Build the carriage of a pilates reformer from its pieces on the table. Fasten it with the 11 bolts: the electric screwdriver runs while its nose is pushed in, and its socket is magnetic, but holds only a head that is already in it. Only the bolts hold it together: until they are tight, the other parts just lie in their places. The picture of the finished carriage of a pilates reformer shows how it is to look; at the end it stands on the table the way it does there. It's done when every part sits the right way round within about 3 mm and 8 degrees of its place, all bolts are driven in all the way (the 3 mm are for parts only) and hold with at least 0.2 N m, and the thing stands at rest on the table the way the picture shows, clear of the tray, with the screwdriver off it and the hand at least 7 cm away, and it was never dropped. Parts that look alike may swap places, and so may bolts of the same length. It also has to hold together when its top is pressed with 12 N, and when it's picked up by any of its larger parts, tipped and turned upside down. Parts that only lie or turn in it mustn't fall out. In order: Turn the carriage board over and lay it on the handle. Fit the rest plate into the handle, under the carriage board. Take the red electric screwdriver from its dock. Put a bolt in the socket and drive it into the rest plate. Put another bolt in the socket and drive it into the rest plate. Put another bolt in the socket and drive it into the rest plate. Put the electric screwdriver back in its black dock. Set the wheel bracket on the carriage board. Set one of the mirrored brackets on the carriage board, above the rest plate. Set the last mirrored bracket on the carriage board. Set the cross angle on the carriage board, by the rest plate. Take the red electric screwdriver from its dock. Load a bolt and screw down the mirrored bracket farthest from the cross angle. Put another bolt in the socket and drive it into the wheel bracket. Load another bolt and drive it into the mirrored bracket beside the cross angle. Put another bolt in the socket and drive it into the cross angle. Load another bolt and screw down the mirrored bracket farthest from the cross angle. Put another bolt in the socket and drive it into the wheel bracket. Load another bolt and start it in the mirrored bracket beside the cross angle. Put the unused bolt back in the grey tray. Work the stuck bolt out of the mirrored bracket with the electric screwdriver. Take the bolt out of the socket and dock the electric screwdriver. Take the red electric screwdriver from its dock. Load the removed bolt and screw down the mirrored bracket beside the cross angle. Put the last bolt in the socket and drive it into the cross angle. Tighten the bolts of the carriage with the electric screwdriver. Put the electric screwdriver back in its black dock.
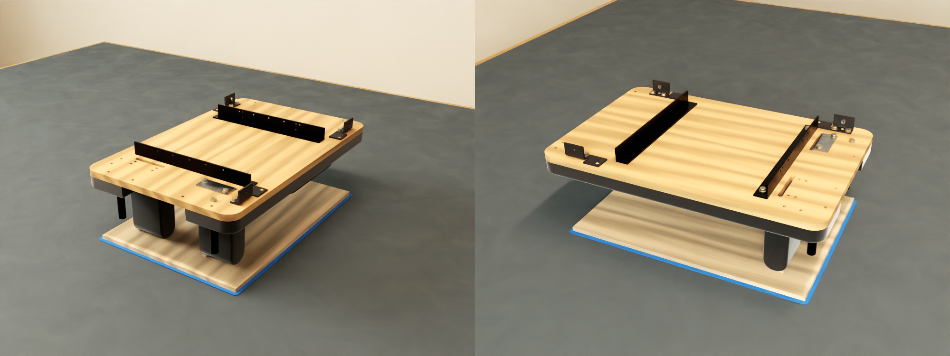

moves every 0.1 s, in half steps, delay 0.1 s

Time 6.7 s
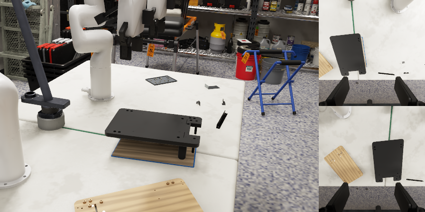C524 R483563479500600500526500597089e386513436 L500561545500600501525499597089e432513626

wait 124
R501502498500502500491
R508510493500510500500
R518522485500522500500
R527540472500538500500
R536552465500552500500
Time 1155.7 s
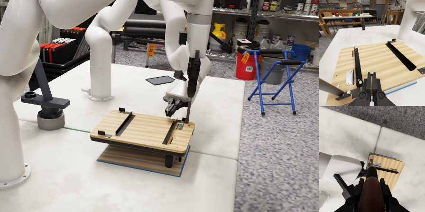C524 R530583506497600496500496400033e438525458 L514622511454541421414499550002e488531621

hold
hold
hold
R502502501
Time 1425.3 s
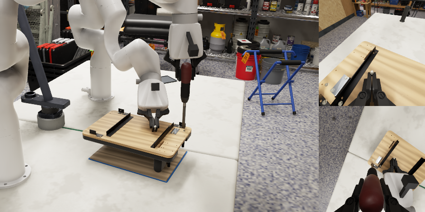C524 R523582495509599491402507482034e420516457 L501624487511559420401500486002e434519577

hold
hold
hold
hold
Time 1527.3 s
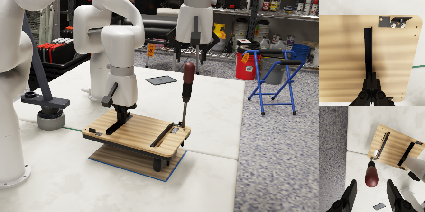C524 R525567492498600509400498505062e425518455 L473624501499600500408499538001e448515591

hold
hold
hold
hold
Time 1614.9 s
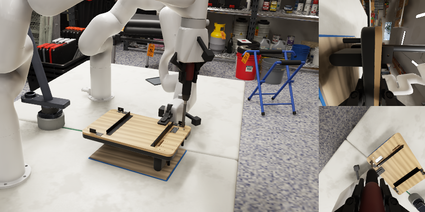C524 R525585499498600494411496454033e430520459 L508632502462502408500400498023e489537589

hold
hold
hold
hold
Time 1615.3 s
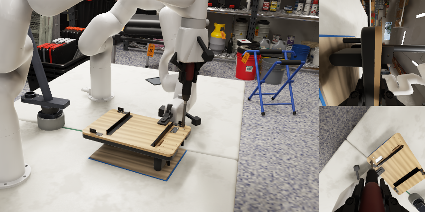C524 R525585500498600493411495454033e430520459 L508632502462503408499400497023e489537589

hold
hold
hold
hold
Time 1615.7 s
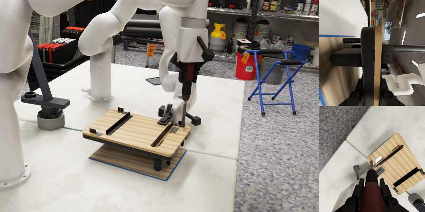C524 R525585499499600494411496454033e430520459 L508632502462502408500400498023e489537589

R500502500
hold
hold
hold
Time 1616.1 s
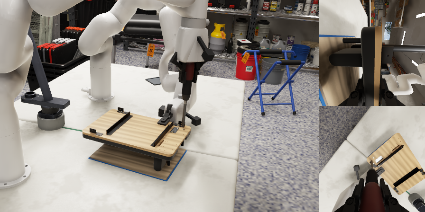C524 R525585499498600494411496454033e430520459 L508632502462503408500400497023e489537589

hold
hold
hold
R500504500
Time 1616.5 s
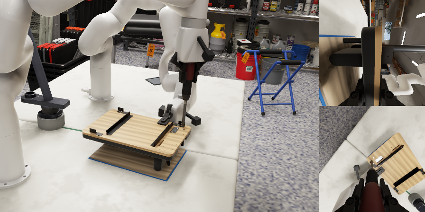C524 R525585499498600494411496454033e430520458 L508632502462503408500400497023e489537589

R500502500
hold
hold
hold
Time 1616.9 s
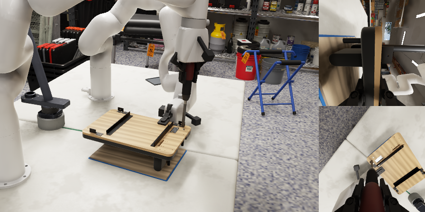C524 R525585499498600494411496454033e430520459 L508632503462502408500400498023e489537589

hold
hold
hold
hold
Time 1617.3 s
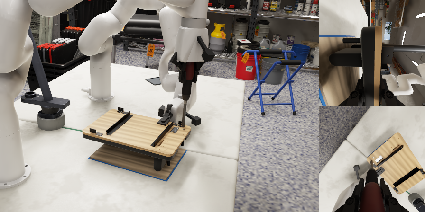C524 R525585500498600493411495454033e430520459 L508632502462503408500400497023e489537589

hold
hold
hold
hold
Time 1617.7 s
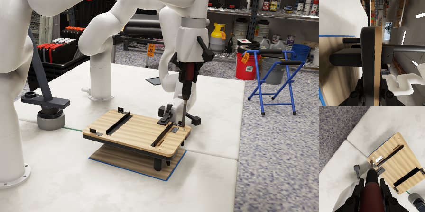C524 R525586499498600494411496454033e430520458 L508632502462503408499400497023e489537589

hold
hold
hold
hold
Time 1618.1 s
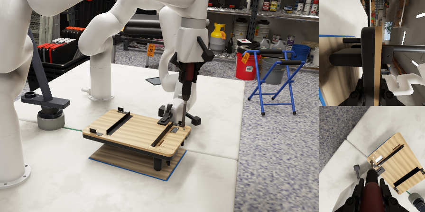C524 R525585499498600494411495454033e430520459 L508631502462502408500400498023e489537589

R495504497505500496500 L499502497
R491504495504500493500 L499504497
R488504493505500491500 L499504497
R484508491504500493500 L501506498
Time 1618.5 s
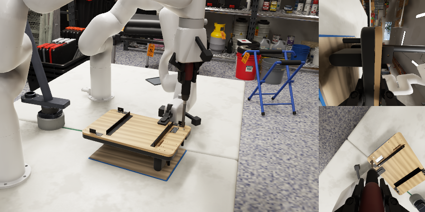C524 R524585499502600496411500454033e426518458 L508632502462502408500400498023e489537589

R483506490505500491500 L501508498
R483510490506500494500
R486512492505502496500
hold
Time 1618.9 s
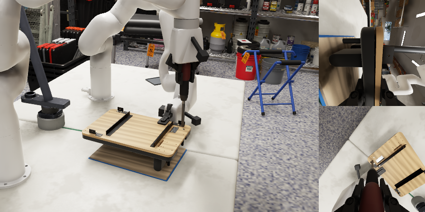C524 R522585498506600498411504454033e421516457 L508631502461503408499400497024e489537589

L502512501
hold
hold
hold
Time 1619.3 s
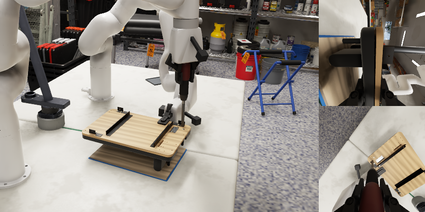C524 R522585498506600498411504455033e421516457 L508631502461503408499400498024e489537589

R490510497
hold
hold
hold
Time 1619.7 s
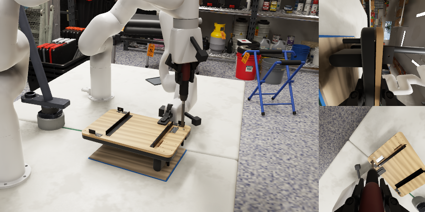C524 R522585498506600497411504455033e421516457 L508631502461502408499400498024e489537588

hold
hold
hold
hold
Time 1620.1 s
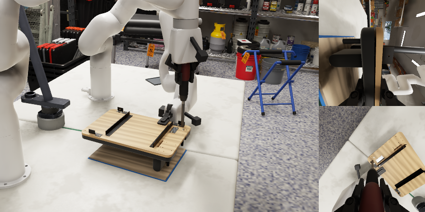C524 R522585498506600498411504455033e421516457 L508631502461502408500400498024e489537588

hold
hold
hold
hold
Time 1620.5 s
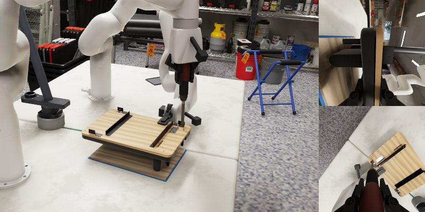C524 R522585498506600498411504455034e421516457 L508631502461502408499400498024e489537589

hold
hold
hold
hold
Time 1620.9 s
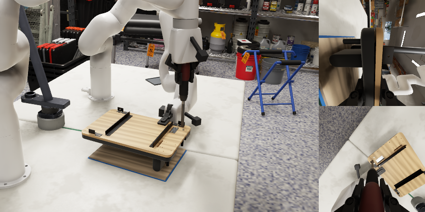C524 R522585498506600498411504455034e421516457 L508631502461502408499400498024e489537589

hold
hold
hold
hold
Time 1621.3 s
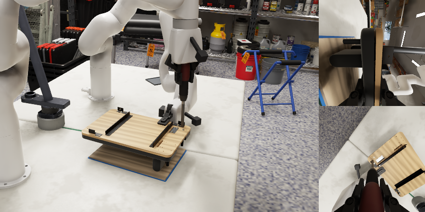C524 R522585498506600498411504455033e421516457 L508631502461502408499400498024e489537589

hold
hold
hold
R490510497504500498500
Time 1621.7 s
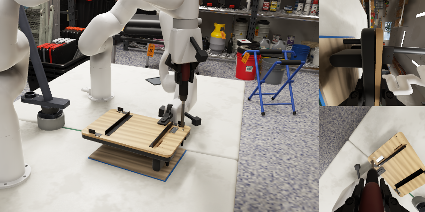C524 R522585498507600498411505454034e421516457 L508631502461502408500400498024e489537588

R484514496506500494500 L501514507
R479514493507500492500 L502516508
R476514493508500491500 L503518511
R474516492508502491500 L502520513
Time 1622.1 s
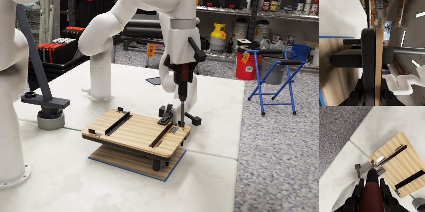C524 R521585497509600500411508455034e417515456 L508631502461502408499400498024e489537589

R481516494505500491500 L504522514
R484516496
hold
hold
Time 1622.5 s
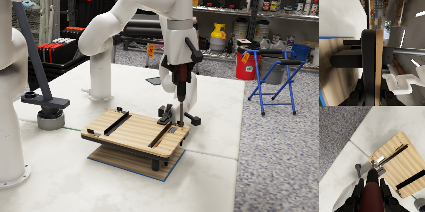C524 R520585497511599500411510455034e415514456 L508631502460502408500400498024e490537589

hold
hold
hold
hold
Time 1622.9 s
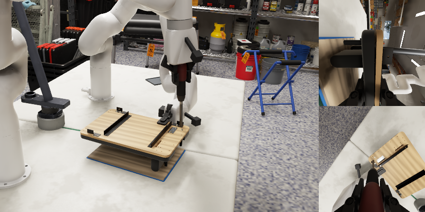C524 R520586497511599500411509455034e415514456 L508631502460502408499400498024e490537588

hold
hold
R485516494507498492500
R480518491508498491500 L507522516
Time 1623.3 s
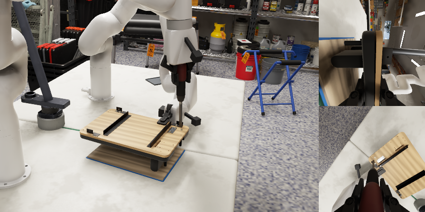C524 R520586496511599500411510455034e415514456 L508631502460502408500400499024e490537589

R476520489509498489500 L507522516e499500495
R474524490507498488500 L508526518
R476524489507500488500 L511526518
L511528520
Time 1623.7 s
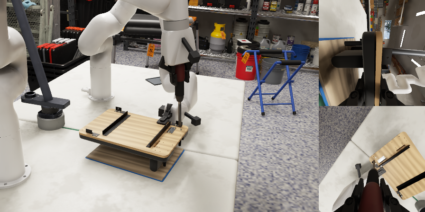C524 R518585495514599503411514456035e411513456 L508631502460501408500400499024e489537588

hold
hold
hold
R481524494
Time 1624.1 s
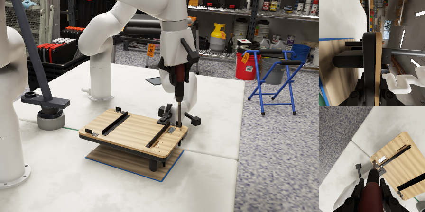C524 R518586495515599503412515456035e410513456 L508631502460501408500400499024e490538588

hold
hold
hold
hold
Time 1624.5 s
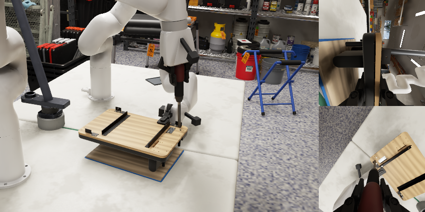C524 R518586495516599503412515456035e410513456 L508631502460501408500400499024e489537588

hold
R479524493505498491500 L511528518
R474526490506498490500 L511530520
R472528489508498491500 L511530520
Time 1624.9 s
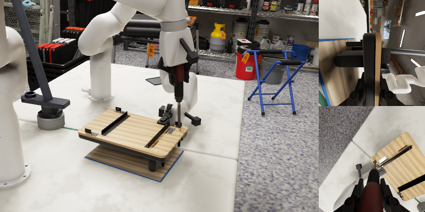C524 R518585495518598504412517456035e408512456 L508631502460501409500400499024e490538588

R471530490507498488500 L512532523
L512534523
hold
R481526489
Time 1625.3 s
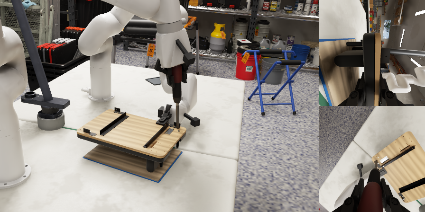C524 R517586495520598505413520456036e405512456 L507632502459501409500400499024e490538588

hold
hold
hold
hold
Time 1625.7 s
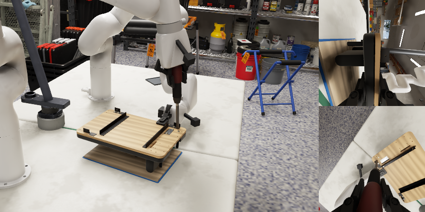C524 R517586495521598505413521456036e405512456 L507632502459500409500400500024e490538588

hold
hold
hold
R482526495
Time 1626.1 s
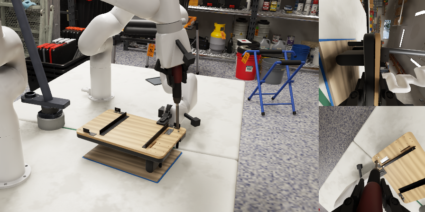C524 R517586495521598504413521456036e405512456 L508632503459501409500400499024e490538588

R488522498503500502500 L515524518
R495520501501498505500 L513522514
R500518504501498510500 L514520512
R504516505500498512500 L510516510
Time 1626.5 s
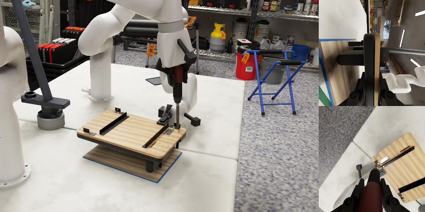C524 R518586496517598502412516455035e409513456 L508632503460501409500400499024e490538588

R507514504500500512500 L509514508
R508512507500500512500 L509512505
R508508509498498512500 L510510503
R510506510498498512500 L509508500
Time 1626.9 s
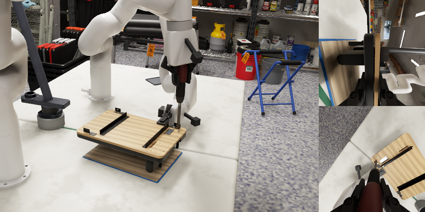C524 R521586496509600499411508455035e417515456 L508632503460502408500400498024e489537588

R514504512498498512500 L507506499
R515504513499500511500 L506504497
R517500514498500512500 L506502494
R517500514500500509500 L506500494
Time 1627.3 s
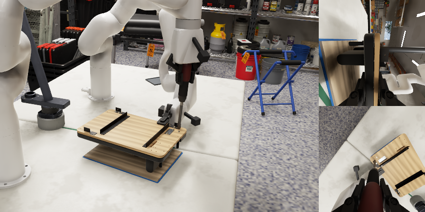C524 R523586498500600494411497455034e426518458 L508632503461502408500400497024e489537588

R515498511
R507502511
hold
R505500507
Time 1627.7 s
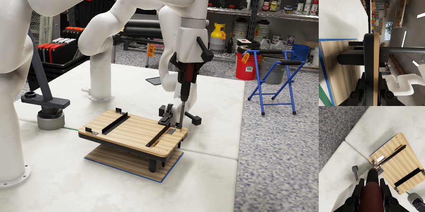C524 R524586499497600493411494455034e430520458 L509632502462503408499400497024e489537588

hold
hold
hold
L495502497
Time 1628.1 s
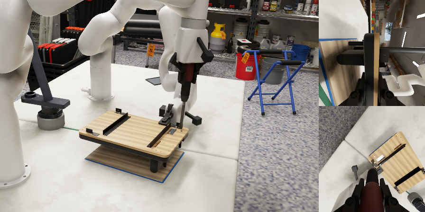C524 R525586498497600494411495455034e430520458 L509631502462503407499400497023e489536588

hold
hold
hold
hold
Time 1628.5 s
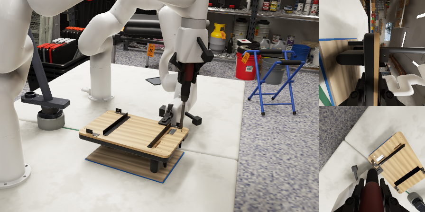C524 R525585498496600493411494455033e430520458 L509631502462503407499400497023e489536588

hold
R504500509505498496500
hold
hold
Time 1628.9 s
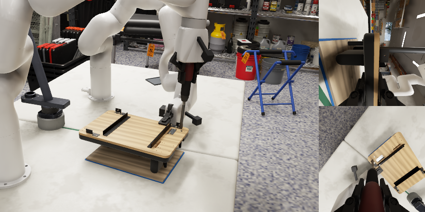C524 R525585498497600493411494455033e430520459 L509631502462503407499400497023e489536588

hold
hold
hold
hold
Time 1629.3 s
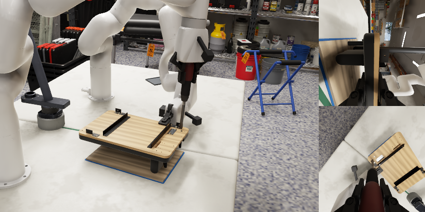C524 R525585498497600493411494455033e430520458 L509631502462503407499400497023e489537588

hold
hold
hold
hold
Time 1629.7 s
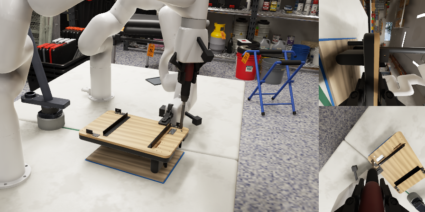C524 R524585498497600493411494455034e430520458 L509631502462503407499400497023e489536588

hold
hold
hold
hold
